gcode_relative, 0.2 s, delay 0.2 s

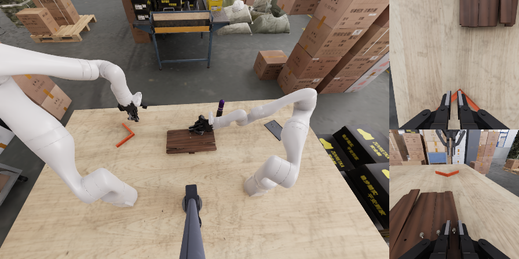R 439 -30 46, 12 90 -43, 99 -13 0, 12. L 470 304 151, 0 0 -100, -100 0 0, 11. Camera -89 -5 814, 56 -4 -83, -7 -100 0

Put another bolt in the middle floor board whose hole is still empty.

T1 G91 G1 X-3.6 Y-12.2 Z13.9 A-0.6 B3.1 C-1.7 S15.1
